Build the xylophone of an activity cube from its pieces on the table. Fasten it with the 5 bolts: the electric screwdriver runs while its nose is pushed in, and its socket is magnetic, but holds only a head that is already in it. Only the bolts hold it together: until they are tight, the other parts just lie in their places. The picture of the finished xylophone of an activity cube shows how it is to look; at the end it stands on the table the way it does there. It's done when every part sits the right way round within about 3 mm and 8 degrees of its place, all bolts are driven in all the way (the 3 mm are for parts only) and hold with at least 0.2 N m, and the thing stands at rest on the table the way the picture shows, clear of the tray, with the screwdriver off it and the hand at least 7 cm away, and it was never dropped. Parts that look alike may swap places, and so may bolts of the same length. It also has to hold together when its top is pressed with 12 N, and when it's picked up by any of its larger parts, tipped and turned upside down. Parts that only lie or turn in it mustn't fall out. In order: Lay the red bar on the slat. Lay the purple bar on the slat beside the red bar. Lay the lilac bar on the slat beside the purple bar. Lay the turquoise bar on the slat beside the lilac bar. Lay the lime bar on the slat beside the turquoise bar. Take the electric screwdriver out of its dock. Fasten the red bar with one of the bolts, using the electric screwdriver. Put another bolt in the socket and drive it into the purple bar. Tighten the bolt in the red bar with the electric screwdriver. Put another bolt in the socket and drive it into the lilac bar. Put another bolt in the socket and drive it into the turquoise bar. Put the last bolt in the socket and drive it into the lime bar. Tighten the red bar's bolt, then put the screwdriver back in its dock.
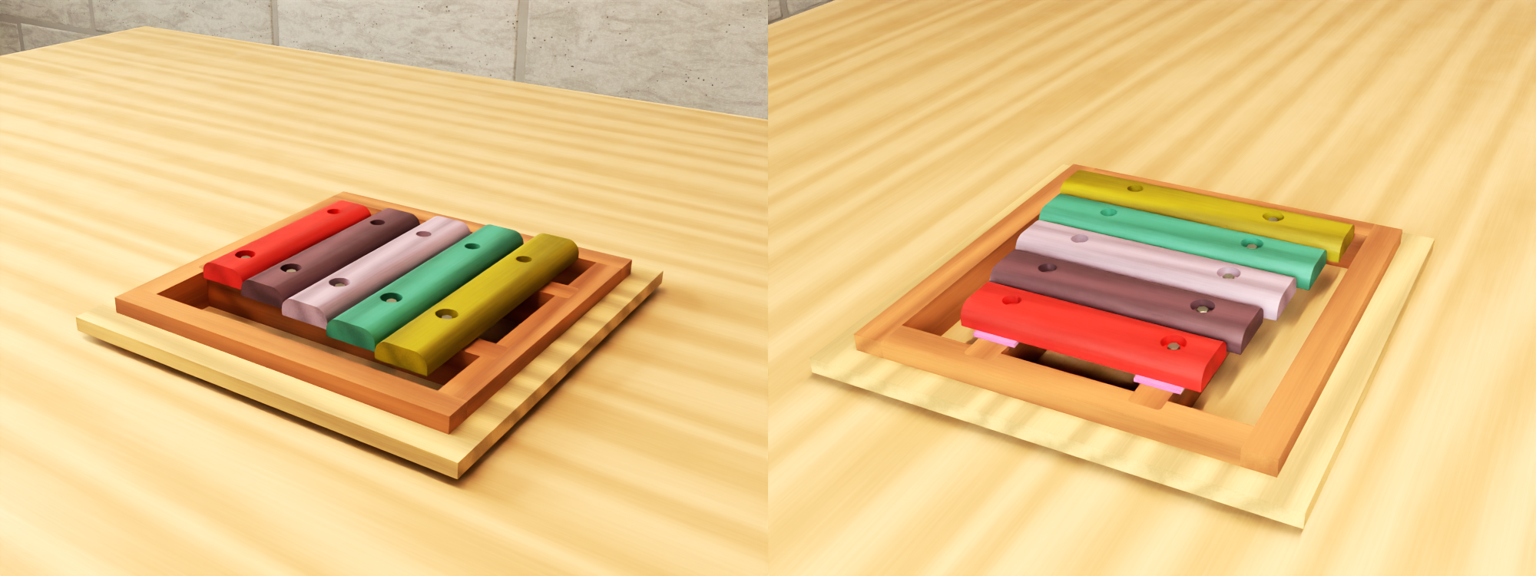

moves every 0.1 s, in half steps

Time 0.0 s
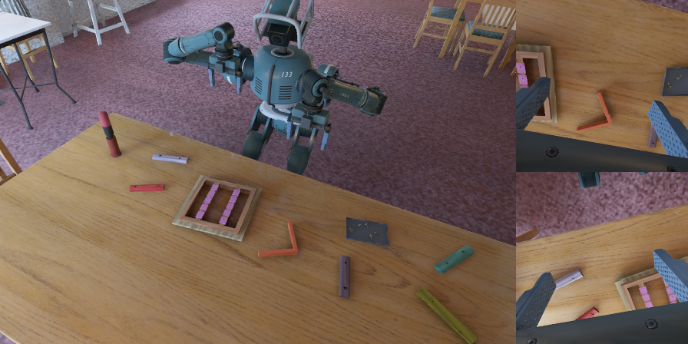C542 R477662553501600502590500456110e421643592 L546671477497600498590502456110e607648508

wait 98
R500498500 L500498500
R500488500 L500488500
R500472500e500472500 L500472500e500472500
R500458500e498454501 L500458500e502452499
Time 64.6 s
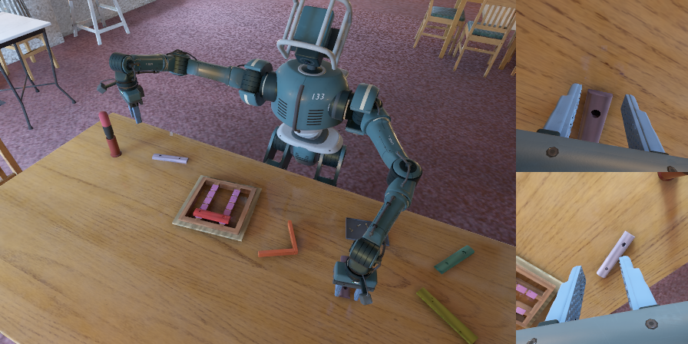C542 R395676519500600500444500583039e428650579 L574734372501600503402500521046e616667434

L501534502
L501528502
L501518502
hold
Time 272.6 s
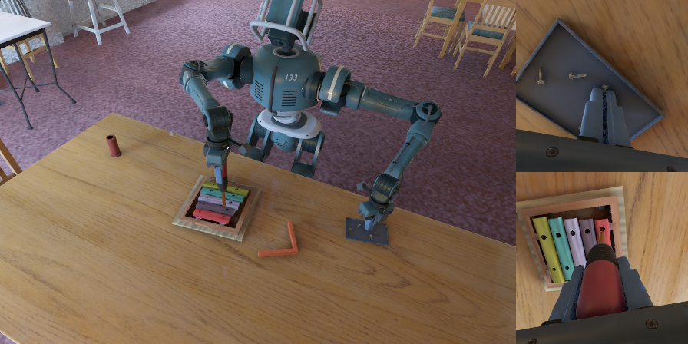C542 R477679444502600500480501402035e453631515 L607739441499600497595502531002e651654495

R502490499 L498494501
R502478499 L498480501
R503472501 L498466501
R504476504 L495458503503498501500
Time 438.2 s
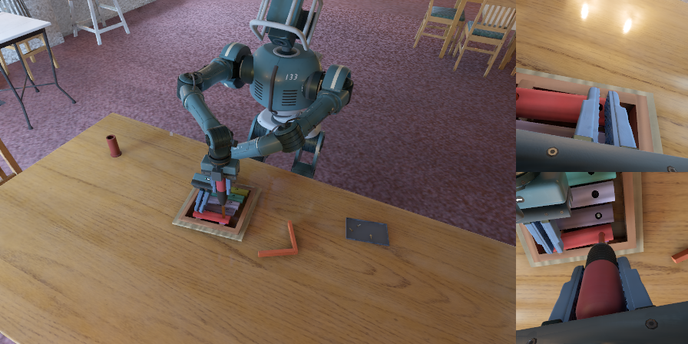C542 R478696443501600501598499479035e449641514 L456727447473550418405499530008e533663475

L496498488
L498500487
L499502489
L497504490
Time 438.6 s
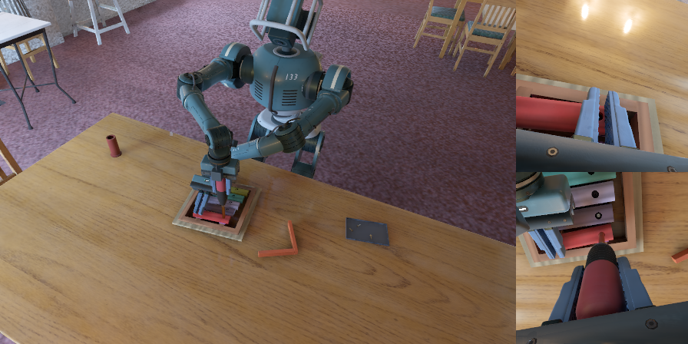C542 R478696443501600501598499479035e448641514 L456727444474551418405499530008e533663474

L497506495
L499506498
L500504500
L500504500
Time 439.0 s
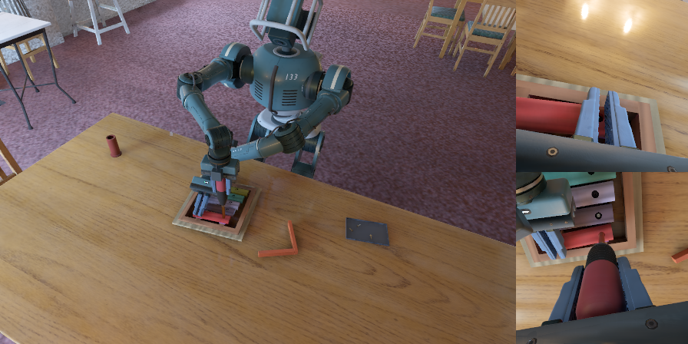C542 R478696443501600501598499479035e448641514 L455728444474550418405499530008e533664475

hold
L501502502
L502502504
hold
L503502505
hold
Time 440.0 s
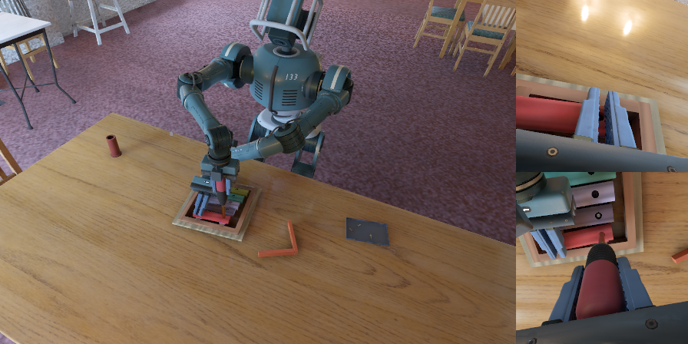C542 R478696443501600501598499479035e448641514 L456728444474550417405499530008e533664475

hold
L500504509
hold
hold
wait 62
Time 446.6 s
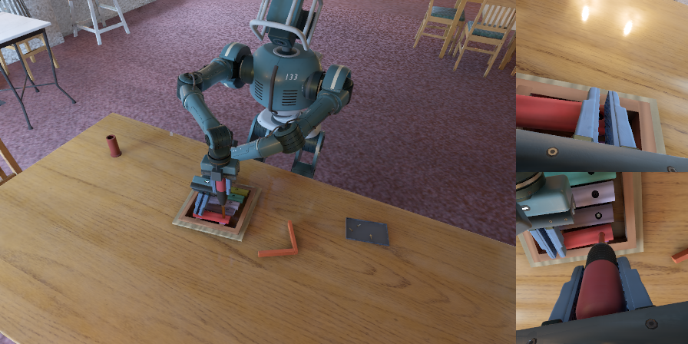C542 R478696443501600501598499479035e448641514 L456727444474550417405499530008e533664475

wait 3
L500506504
L499506503
hold
L500506500
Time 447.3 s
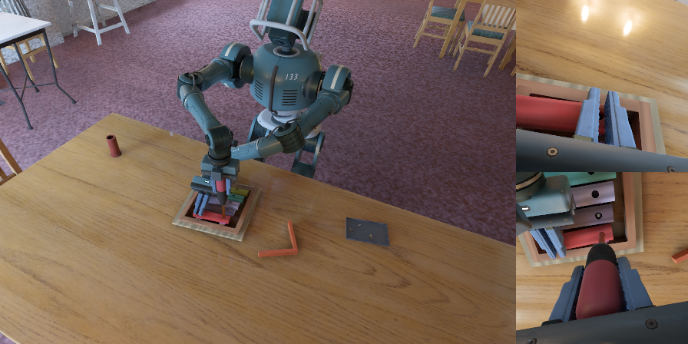C542 R478696443501600501598500479035e448641514 L456727444474550417405499530008e533664475

R500496500
R502492499
R502488499
R501484502
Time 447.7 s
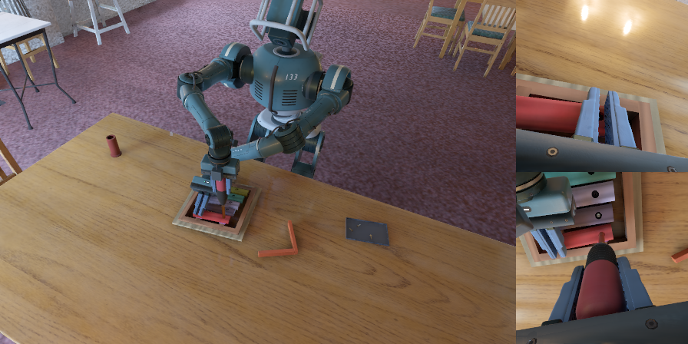C542 R479695443501600501598499479035e449641514 L456728444473550417405499530008e533664475

R501486502
R500486500500502500500
R500488500500518500500
R500492500500542500500e505488502
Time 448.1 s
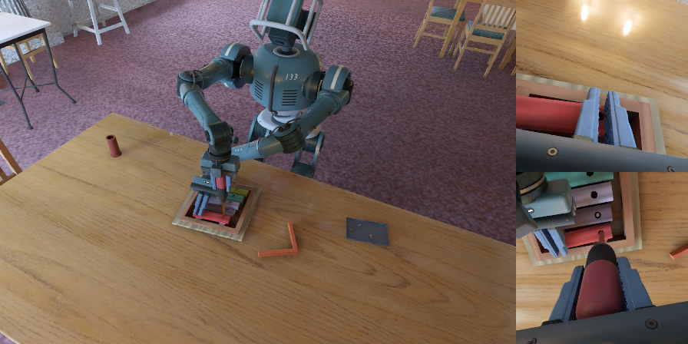C542 R479692443501600500596499474035e449639514 L456728444473550418405499530008e533664475

R498494501500560500500
R499494498500568500500
R499494498502572499500
R500496500501572497500
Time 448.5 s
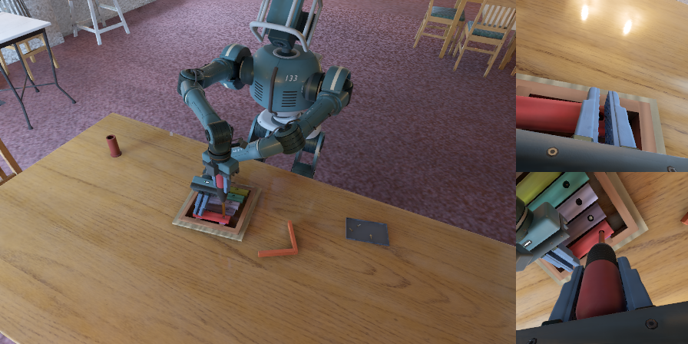C542 R478691443501600501573500432035e450638514 L456728444473550418405499530008e533665474

R498496501499572498500
R498496501500572500500
R500494500500572500500
R502496499500574500500
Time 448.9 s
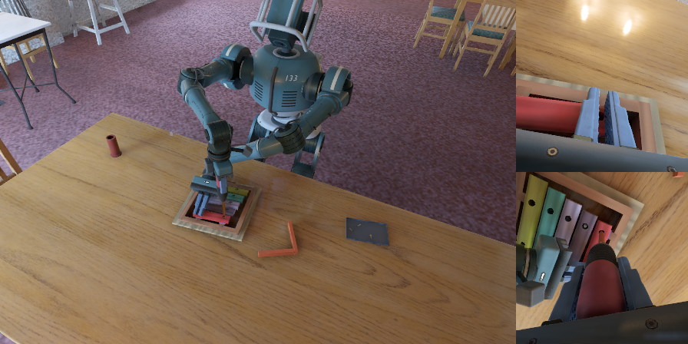C542 R477691443501600500528500404035e450637514 L456728444473550418405499530008e533665474

R500496500502572499500
R500496500502572499500
R500496500500572500500
R500496500500572500500e501486502
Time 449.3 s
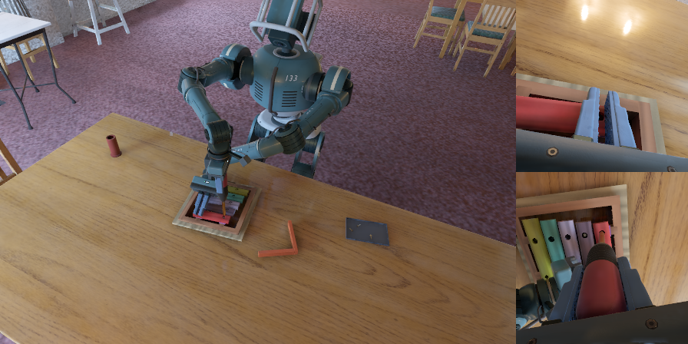C542 R477690444501600500482501402035e451636514 L456728444473550418405499530008e533665474

R498496501500572500500
R498494501500572500500
R500496500500572500500
R499496498500572500500
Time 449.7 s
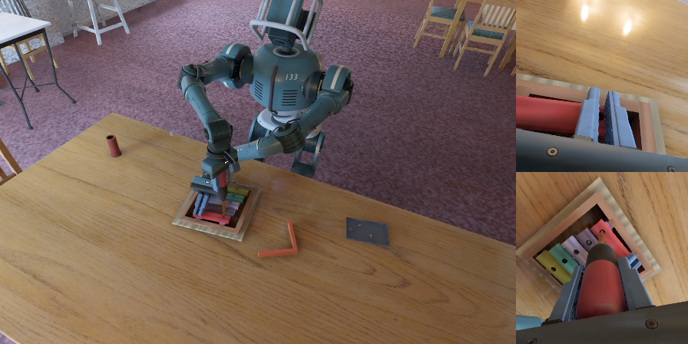C542 R476690444501600500429501429035e451634514 L456728444473550417405499530008e533664475

R500498500500572500500
R500496500500574500500
R501496502502572499500
R501496502502572499500
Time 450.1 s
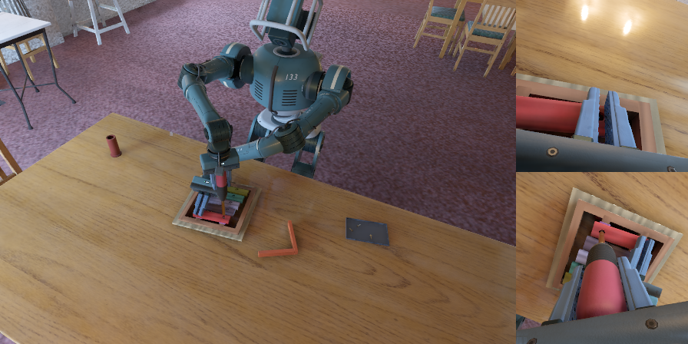C542 R477690445501600500403501475035e451633514 L456728444473550417405499530008e533664475

R500496500500572500500
R500494500500574500500
R500494500500572500500e510486502
R500496500501572502500
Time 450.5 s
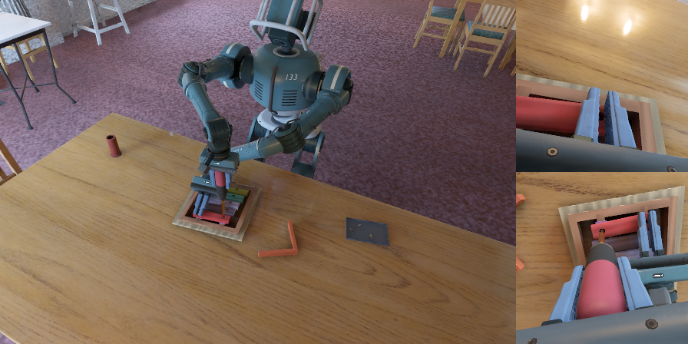C542 R477689446500600500404500529035e452631515 L456728444473550417405499530008e533665474

R500494500501566502500
R500494500502560499500
R500496500502538499500
R500496500500516500500
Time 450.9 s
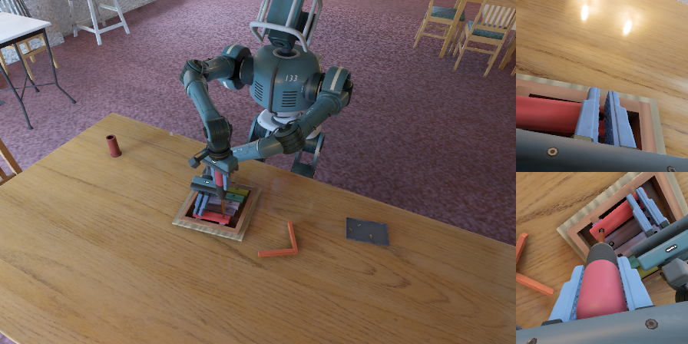C542 R478689446500600501424499565035e454630515 L456728444473550417405499530008e533665474

R500498500500504500500
R498498501
R500498500500500500500
hold
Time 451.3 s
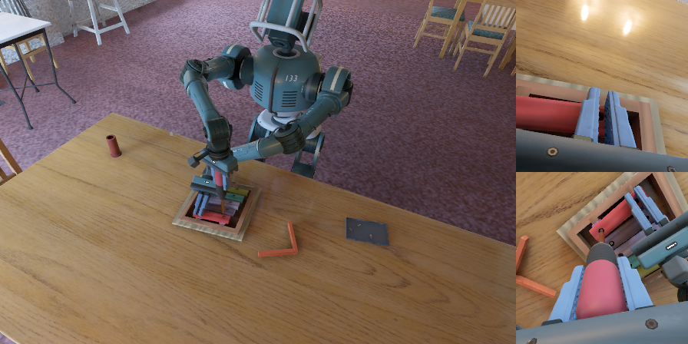C542 R478688446500600501425499566035e454630515 L456728444473550418405499530008e533665474

hold
hold
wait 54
R500502500500494500500
R500506500500486500500 L499506503
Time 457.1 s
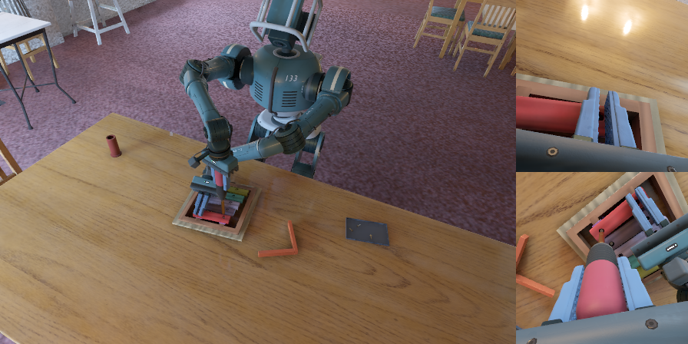C542 R478689446500600501423499564035e454630515 L456728444473550417405499530008e533665474

R501512502500478500500
R501514502500470500500
R500514500500468500500
R499510498500470500500
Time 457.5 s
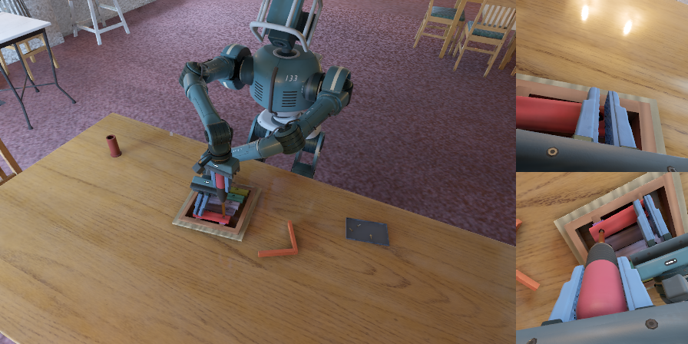C542 R478692446500600501411499546035e453632514 L456728444474550417405499530008e533665474

R497508499500478500500
R497508499500488500500
R497506499
R500504500500498500500
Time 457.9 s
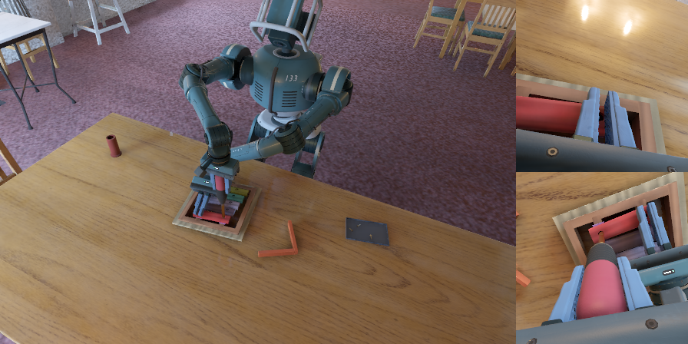C542 R477694446500600501408499539035e453633514 L456728444474550417405499530008e533665474

R500504500500494500500
R500504500500488500500
R500502500500486500500
R500502500500484500500
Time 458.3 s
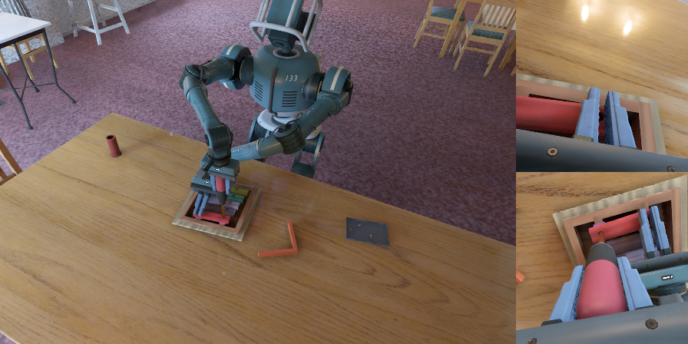C542 R477695446500600501405499530035e453634514 L456728444474550417405499530008e533665474

R500500500500482500500
R498500501500480500500
R498500501500480500500
R498500501500482500500
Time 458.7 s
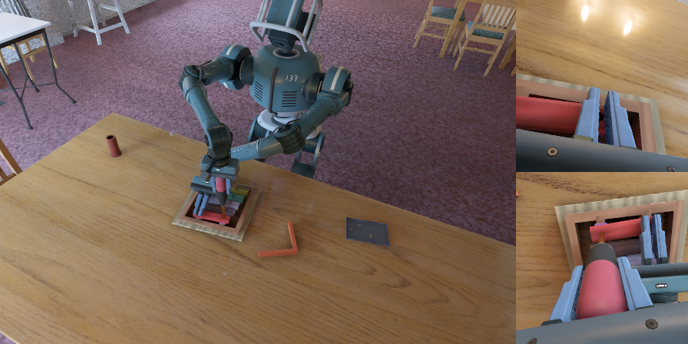C542 R477695446500600501401500516035e452634514 L456728444474550417405499530008e533665474

R500500500501482502500
R500500500501482502500
R500502500501484502500
R498502501500488500500
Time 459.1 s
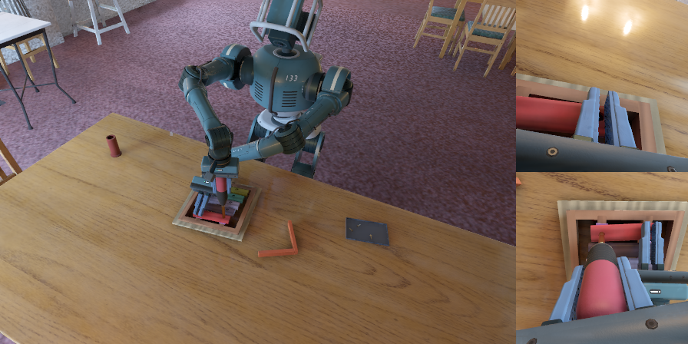C542 R477696446500600501400500504035e452635514 L456728444474550417405499530008e533665474

hold
hold
hold
hold
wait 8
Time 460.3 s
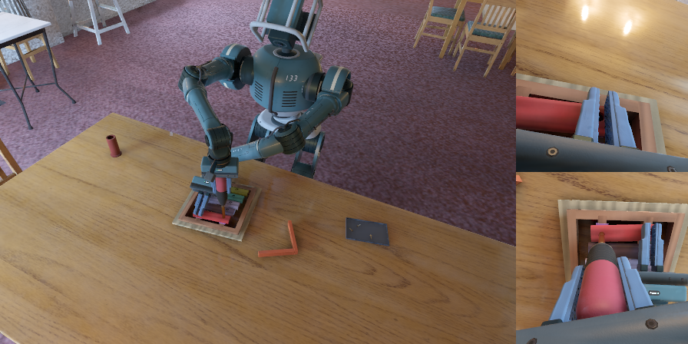C542 R477696446500600501400500503035e452635514 L456728444474550417405499530008e533665474

R500500500501492502500
R500500500501460502500
R497500499500426500500
R497500499502400499500
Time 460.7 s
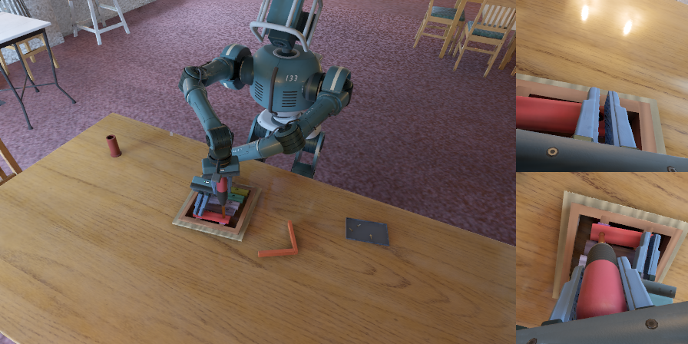C542 R477696445500600501403500474035e452636514 L456728444473550417405499530008e533665474

R499500498500388500500
R500500500500382500500
R499500498500382500500e496502500
R499500498500384500500
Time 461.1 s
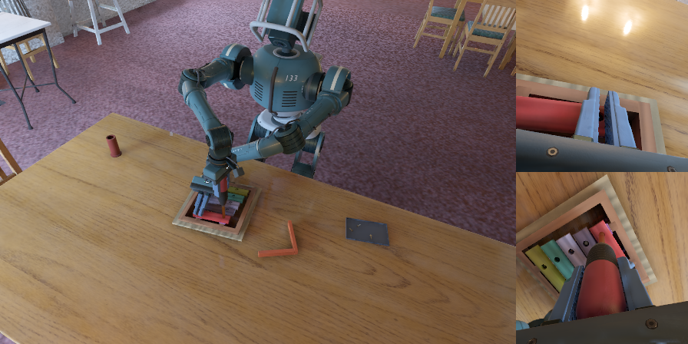C542 R476696444500600501455501411035e451637514 L456728444474550417405499530008e533665475

R499500498500382500500
R500500500500380500500
R500500500500380500500
R500500500500382500500
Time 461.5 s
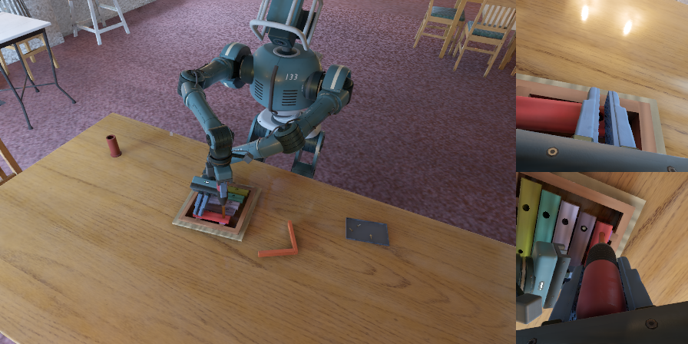C542 R477696443500600500539500408035e450639514 L456728444473550417405499530008e533665475

R499500498502382499500
R501498497500386500500
R502498499500394500500
R502500499500422500500
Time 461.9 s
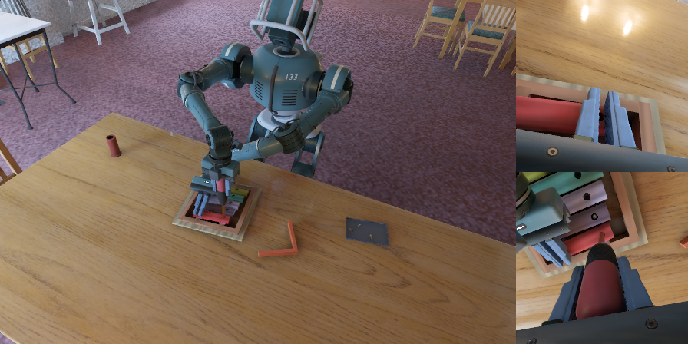C542 R479696443500600501594500467035e449641514 L456728444474550417405499530008e533665475

R500500500500452500500
R500500500500478500500
hold
hold
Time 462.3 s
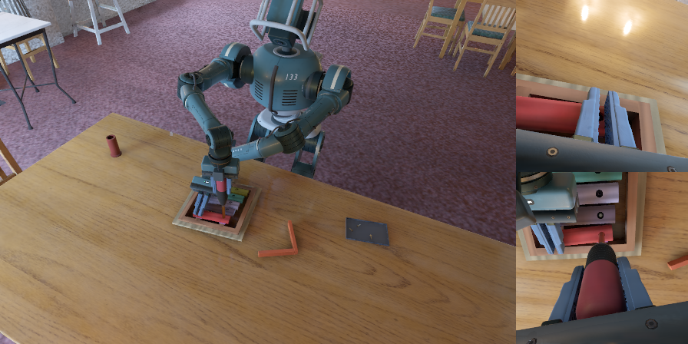C542 R479696443500600501599500489035e449641514 L456728444473550417405499530008e533665475

hold
hold
hold
hold
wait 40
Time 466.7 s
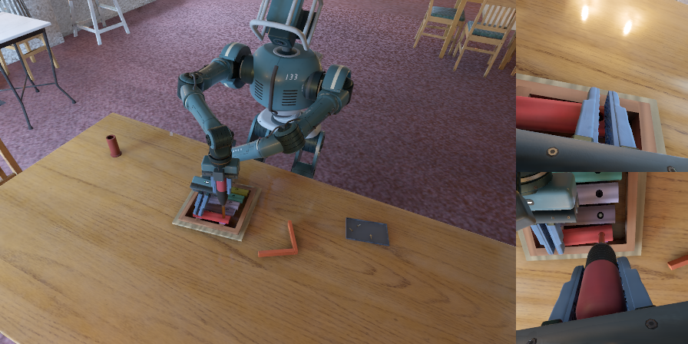C542 R479696443500600501599500488035e449641514 L456728444473550417405499530008e533665475

R500500500500508500500
R498500501500524500500
R498500501500534500500
R498500501500538500500
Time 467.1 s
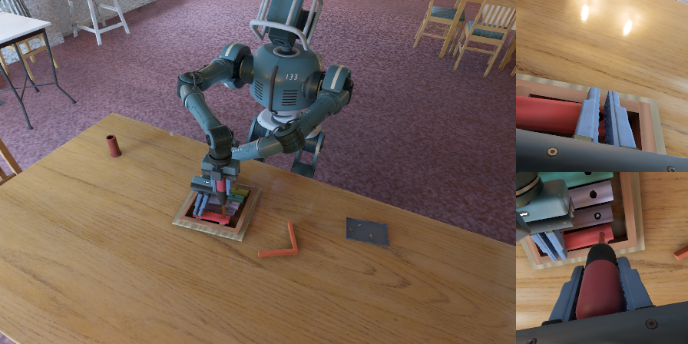C542 R479696443500600501596500471035e449641514 L456728444473550417405499530008e533665475

R500500500500538500500
R500500500500536500500e503492501
R500500500500536500500
R498500501500536500500
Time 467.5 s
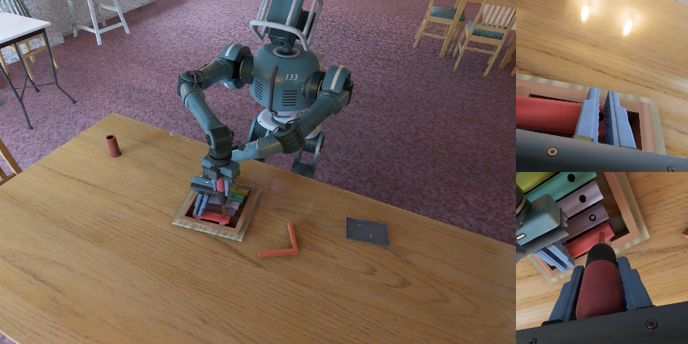C542 R478696443500600500586500449035e449640514 L456728444473550417405499530008e533665475

R498500501500538500500
R498500501502538499500
R500500500502538499500
R500500500500536500500
